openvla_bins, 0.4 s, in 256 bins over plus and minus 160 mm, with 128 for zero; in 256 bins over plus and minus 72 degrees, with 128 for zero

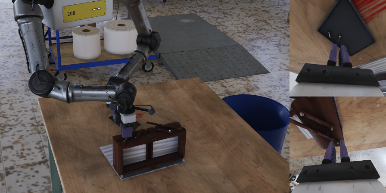R -73 144 1800, -2 89 46, 32 44 -84, 15. L -137 96 2245, -2 88 47, 94 18 -30, 10. Base. Camera 1174, 2 -89 -46

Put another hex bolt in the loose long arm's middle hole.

128 128 128 128 128 128 41 128 132 131 116 128 133 27 128 128 128
